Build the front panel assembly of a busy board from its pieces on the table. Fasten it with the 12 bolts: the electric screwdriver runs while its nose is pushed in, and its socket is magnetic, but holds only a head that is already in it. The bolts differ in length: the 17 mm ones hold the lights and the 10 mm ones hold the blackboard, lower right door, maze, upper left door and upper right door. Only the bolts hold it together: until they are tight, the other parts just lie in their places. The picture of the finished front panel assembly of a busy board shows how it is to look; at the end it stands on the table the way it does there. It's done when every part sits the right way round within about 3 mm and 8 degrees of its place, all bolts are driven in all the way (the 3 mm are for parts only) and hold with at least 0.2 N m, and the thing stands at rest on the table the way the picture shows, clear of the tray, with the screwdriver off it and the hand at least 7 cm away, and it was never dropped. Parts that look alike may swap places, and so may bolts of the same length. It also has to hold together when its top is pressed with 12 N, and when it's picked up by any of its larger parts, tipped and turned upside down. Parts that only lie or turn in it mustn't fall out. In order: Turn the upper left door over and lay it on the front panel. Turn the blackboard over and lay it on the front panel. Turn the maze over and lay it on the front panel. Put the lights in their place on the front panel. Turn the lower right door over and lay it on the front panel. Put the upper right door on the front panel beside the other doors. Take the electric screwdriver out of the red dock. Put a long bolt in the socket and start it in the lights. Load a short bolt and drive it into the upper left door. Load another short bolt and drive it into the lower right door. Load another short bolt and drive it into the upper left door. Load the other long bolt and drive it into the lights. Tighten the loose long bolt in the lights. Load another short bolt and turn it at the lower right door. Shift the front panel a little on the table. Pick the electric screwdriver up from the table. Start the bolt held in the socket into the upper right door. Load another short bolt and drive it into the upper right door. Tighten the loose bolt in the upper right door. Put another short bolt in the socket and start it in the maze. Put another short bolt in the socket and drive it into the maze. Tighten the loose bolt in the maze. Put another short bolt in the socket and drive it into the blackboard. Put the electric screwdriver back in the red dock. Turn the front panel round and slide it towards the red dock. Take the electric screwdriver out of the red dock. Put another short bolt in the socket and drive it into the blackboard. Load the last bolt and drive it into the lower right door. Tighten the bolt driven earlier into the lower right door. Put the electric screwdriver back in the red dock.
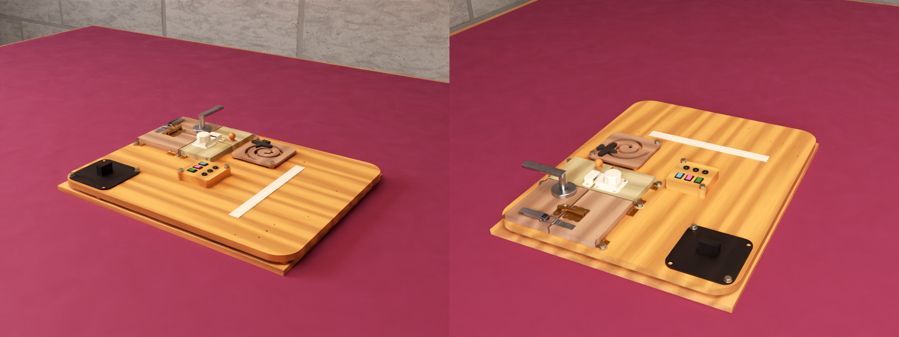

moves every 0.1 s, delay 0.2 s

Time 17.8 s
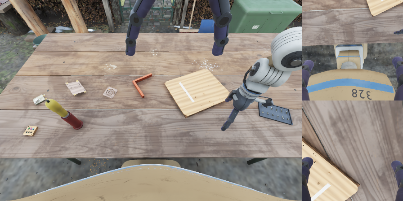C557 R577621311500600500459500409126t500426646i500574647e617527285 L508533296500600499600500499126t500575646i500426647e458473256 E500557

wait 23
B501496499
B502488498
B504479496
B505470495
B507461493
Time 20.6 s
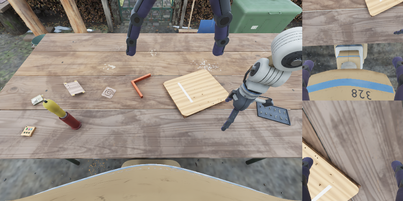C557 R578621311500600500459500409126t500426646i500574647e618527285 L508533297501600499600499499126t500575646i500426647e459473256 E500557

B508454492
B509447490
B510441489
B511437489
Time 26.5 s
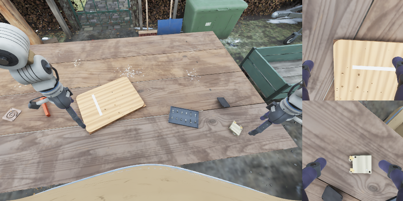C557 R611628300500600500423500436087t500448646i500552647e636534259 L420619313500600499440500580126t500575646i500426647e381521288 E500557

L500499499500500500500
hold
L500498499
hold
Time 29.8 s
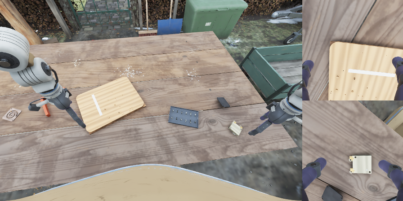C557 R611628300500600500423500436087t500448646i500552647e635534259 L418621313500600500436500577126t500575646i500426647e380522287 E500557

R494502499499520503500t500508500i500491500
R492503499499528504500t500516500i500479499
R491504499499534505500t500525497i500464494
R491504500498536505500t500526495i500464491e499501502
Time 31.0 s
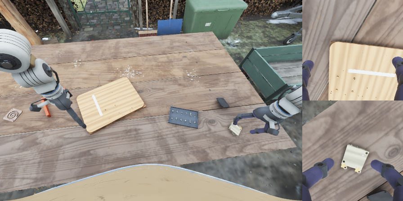C557 R602636301482598499416486553061t500461646i500538647e635539259 L418622313500600500436500577126t500575646i500426647e380523288 E500557

R496509499t500501500i500501500
R498505499e498500505
R499502499t500496501
hold
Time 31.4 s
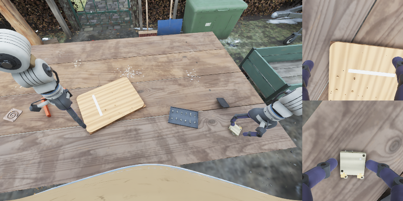C557 R600640301480598500430486570046t500467645i500529646e635542260 L418622313500600500436500577126t500575646i500426647e380523288 E500557

Rt500499500
hold
R499499499500501500500
hold
hold
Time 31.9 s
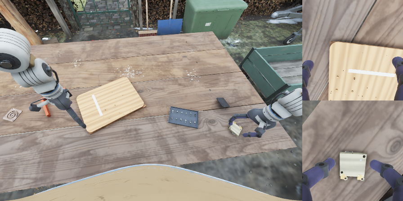C557 R599641301480598500430485569057t500463646i500537646e635541261 L418622313500600500436500577126t500575646i500426647e380523288 E500557

R500498499
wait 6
R499500499
R498502499
R498505499
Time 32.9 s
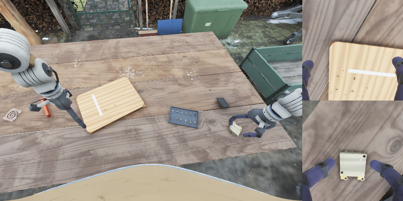C557 R599641301479598500430485570057t500463646i500537646e635541261 L418622313500600500436500577126t500575646i500426647e380523288 E500557

R497507499
R497507499
R497506499
R498504499
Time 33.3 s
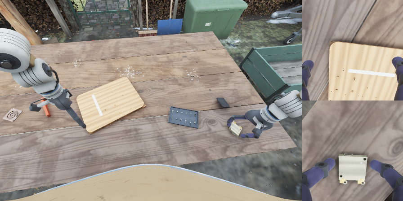C557 R599644301479598500430486570057t500463646i500537646e634542262 L418622313500600500436500577126t500575646i500426647e380523288 E500557

hold
R500500499
Rt500501500i500499500
Rt500503500i500496500
Rt500506500i500491499
Rt500508499i500489498
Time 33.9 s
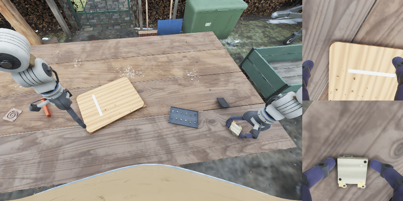C557 R598646301480598500430486570057t500463646i500537646e634543263 L418622313500600500436500577126t500575646i500426647e380523288 E500557

Rt500509499i500488498
Rt500501501i500502501
Rt500499501i500502501
Rt500503500i500496500
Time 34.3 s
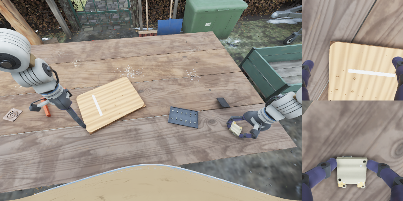C557 R598646301480598500430486570046t500467646i500530646e633543263 L418622313500600500436500577126t500575646i500426647e380523288 E500557

Rt500506499i500489498
Rt500509498i500487497
hold
Rt500509498i500488497
hold
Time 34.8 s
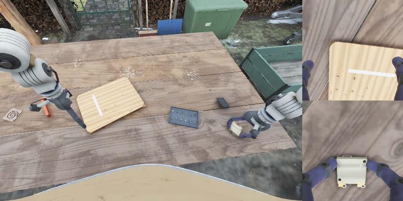C557 R598646301480598500430486570046t500467646i500529646e633543263 L418622313500600500436500577126t500575646i500426647e380523288 E500557

hold
hold
hold
hold
hold
hold
hold
hold
Rt500514497i500481495
Rt500522494i500471490
Rt500523493i500468488
Rt500523493
Ri500468488
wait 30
R499498499 L500499499t500499501i500502501
R499496499 L503498500499497497500t500495502i500508503
R500493499 L507497501499494493500t500489504i500516505
R500485499 L513497502497490488500t500478505i500533506
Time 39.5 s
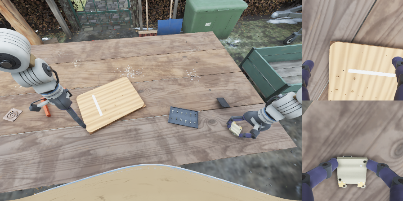C557 R598646301480598500430486570043t500469646i500529646e633543263 L418622313500600500436500577126t500574646i500426647e380523288 E500557

R498476500501500501500 L518497503496486483500t500479504i500533504
R492470501501499503500 L522497504494483480500t500473501i500542498
R486469501501499506500 L523496504493482478500t500482499i500528496
R475474504501499510500 L524496505492481478500t500481495i500526489
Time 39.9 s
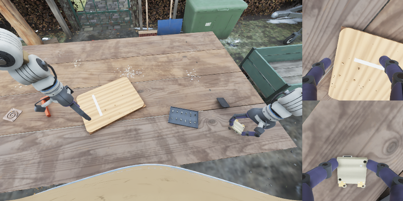C557 R598640301479598501430484570043t500469646i500529646e635541260 L424621314516599497427515567083t500554652i500454653e376525285 E500557

R465481507502499514500 L525497505490482478500t500506495i500478496
R458487508503499517500 L525498506489483477500t500523496i500460498
R455490508503498519500 L526497506488483477500t500498499i500492501
R453491508503498521500e496505509 L526497506486483477500t500494499i500498499
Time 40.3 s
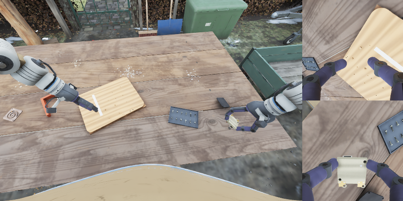C557 R585629304463593503433471568043t500469646i500529646e636539258 L437620317551586492422550538047t500538648i500474647e372533281 E500557

R453491509504498521500 L525497505486485478500t500503499i500493499
R453491509504498520500 L526498505485486477500i500485499
R453491508504498521500 L526498504483487477500t500503499i500495499
R453491507504498521500 L526498504483488477500t500500499i500499499
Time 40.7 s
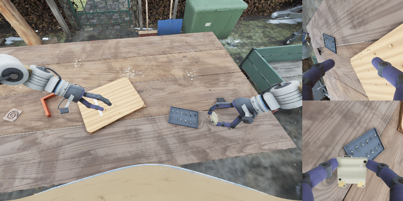C557 R565625308438578506442450564043t500469646i500529646e634541261 L449618320577563492437578508070t500544647i500458648e372542280 E500557

R453492507503498520500 L527498504483489478500t500495500i500504500
R452492508503498520500 L527499504481490477500t500496500i500506500
R453492508503498521500e482524519 L528498504481492477500t500488499i500517498
R452492509504498521500 L528499503483493479500t500477496i500532493
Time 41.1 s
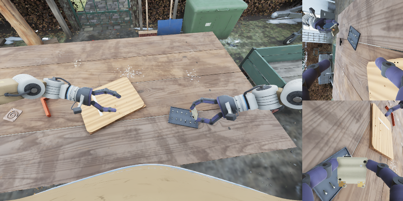C557 R544622312418557506457432560043t500469646i500529646e631548267 L461617322594533493466591477073t500545646i500455647e375556280 E500557

R453493509504499520500 L529499502486495482500t500475495i500534491
R452493509503499520500 L529499501490496488500t500506501i500491502
R453493508503498520500 L529499500495497493500
R454493508503498519500 L528499500i500476505
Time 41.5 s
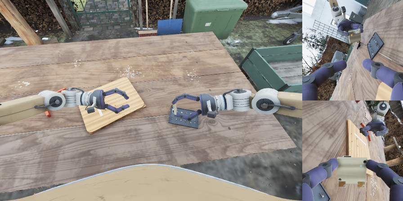C557 R525618316406534505475421556043t500469646i500529646e622559274 L472617324600507496492589455025t500524643i500483642e384573279 E500557

R461494507502499516500 L523499499499500499500
R472495505502499511500 L517498499
R482497502501500507500 L511498499
R492498500
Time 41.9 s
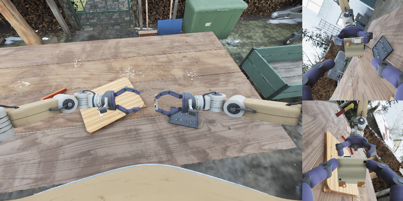C557 R505615320400505502497415553043t500469646i500529646e608574280 L484617324600500498499586450061t500539646i500462647e391578279 E500557

hold
R500499499
L500499499
hold
hold
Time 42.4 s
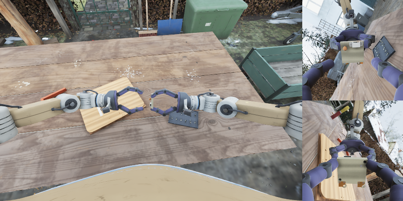C557 R502614321400501502500415552043t500469646i500529646e603577280 L486617324600500498499586450061t500539646i500461646e392579280 E500557

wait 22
L503499499
L507499499
L511499499500500499500
L513499499
L513499499500500499500
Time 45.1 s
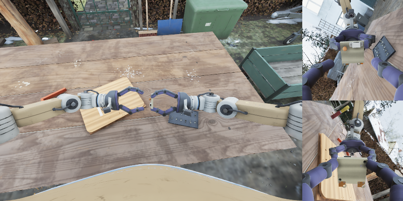C557 R502614321400501502500415552043t500469646i500529646e604577280 L487617324600500498499586450061t500539646i500461646e393579280 E500557

L513499499
L512499499
L510498499
L507498498
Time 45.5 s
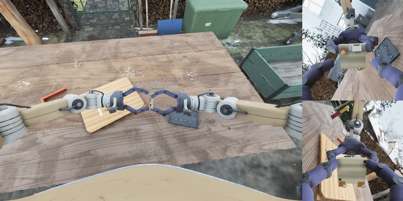C557 R502614321400501502500415552043t500469646i500529646e603577280 L493617324600499498500586450061t500539646i500461646e397581281 E500557

L504498498
L502499499
hold
hold
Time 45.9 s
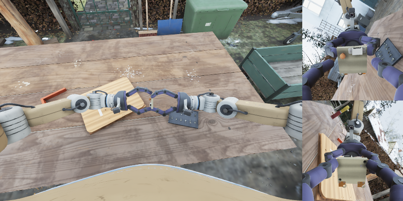C557 R502614321400501502500415552043t500469646i500529646e603577280 L496617324600499498500586450061t500539646i500461646e398582282 E500557

Lt500496500i500504500
Lt500495500i500505500
Lt500495500i500505500
Lt500495500i500505500
Lt500495500i500505500
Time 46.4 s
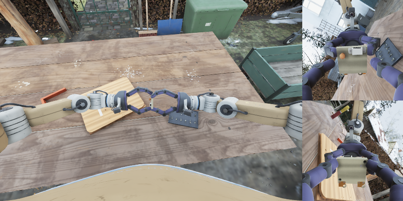C557 R502614321400501502500415552043t500469646i500529646e603577280 L496617324600499498500586450056t500536646i500464646e399582282 E500557

Lt500495500i500505500
Lt500495500i500505500
Lt500499500i500502500
Lt500496499i500506499
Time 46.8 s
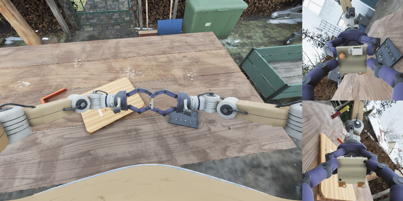C557 R502614321400501502500415552043t500469646i500529646e603577280 L496617324600499498500586450046t500531646i500469647e399582282 E500557

Lt500496498i500508498
Lt500494499i500509498
Lt500494499i500508498
R499498499501500501500 Lt500495500i500507499
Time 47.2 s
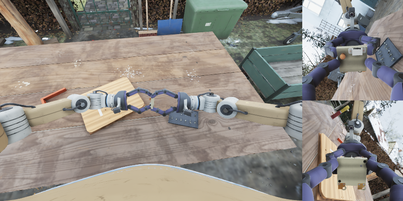C557 R502614321400501502500415552043t500469646i500529646e603577280 L496617324600499498500586450041t500529646i500471646e399582282 E500557

Lt500496499i500508498
Lt500495499i500509498
Lt500496499
hold
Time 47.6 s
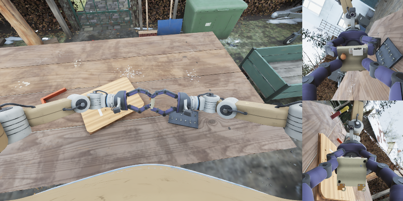C557 R502614321400500502501414551043t500469646i500529646e603578280 L496617324600499498500586450032t500523645i500475646e398582282 E500557

Lt500493498i500514496
Lt500492497i500515495
Lt500491497i500517495
Lt500490497i500518495
Li500519494
Lt500489496i500520493
Lt500488495i500522492
Lt500487495i500523491
Lt500486495i500524491
Lt500485495i500525491
Lt500484494i500527489
Li500528489
Lt500483493i500529488
Lt500482493i500530487
Lt500481493i500531487
Lt500480492i500532486
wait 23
Rt500513497i500481495
Rt500501500i500498500
R499499499t500498500i500502500
Rt500498500i500503500
hold
R500499499
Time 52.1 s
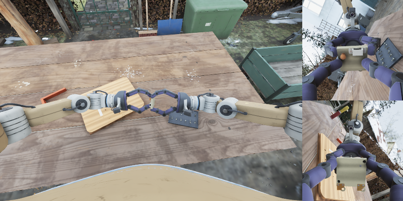C557 R502614321400500502501414551046t500467646i500530646e603578280 L496617324600499498500586450032t500523645i500475646e399582282 E500557

Rt500497500i500504500
Rt500496500i500504500
Rt500498500i500504500
hold
R501499499t500499500i500502500
R504499499
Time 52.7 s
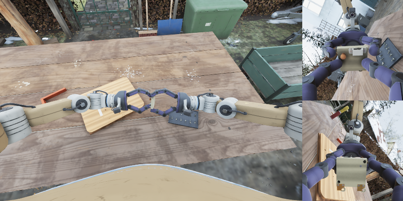C557 R501614321400500502501414551056t500463646i500535646e603578280 L496617324600499498500586450031t500523645i500475646e399582282 E500557

R510498498
R517498498 L499498499
R524499498 L496498499
R527499498501500499500 L492499499
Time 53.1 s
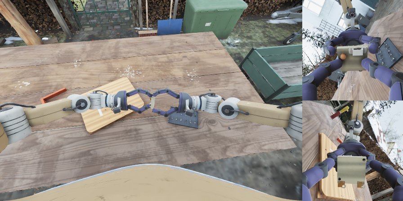C557 R505614320400500502501414551058t500462646i500536646e604577280 L496617324600499498500586450031t500523645i500475646e399582282 E500557

R528499498504499497500e515487499 L489499499501500500500
R527499498506498494500 L487499499503501501500
R524499498508498491500 L487499499507502503500e493489506
R520499497510497488500 L489499500511502505500
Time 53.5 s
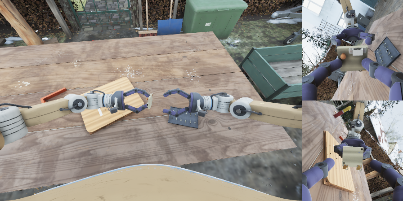C557 R516614320400504502498412548058t500462646i500536646e611573277 L492617324600499498499587451031t500523645i500475646e397581281 E500557

R519499496512496486500t500501500 L492499501514503506500
R518500496512496486500 L494500500515503507500
R519500496512495486500 L495500500516504508500
R519500496511494486500 L495500500516504507500
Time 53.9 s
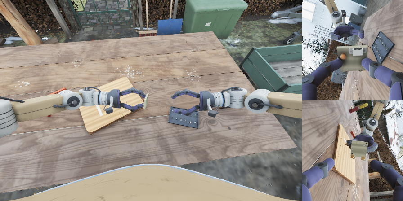C557 R525615319402522500480408534058t500462646i500536646e618562278 L488617325600507495491594466031t500523645i500475646e393576284 E500557

R518499497511494486500 L495499500516505507500
R517499497511493486500 L494500500516505507500
R517500497511493486500 L495500500516506507500
R517500496510493486500 L495499500517506507500
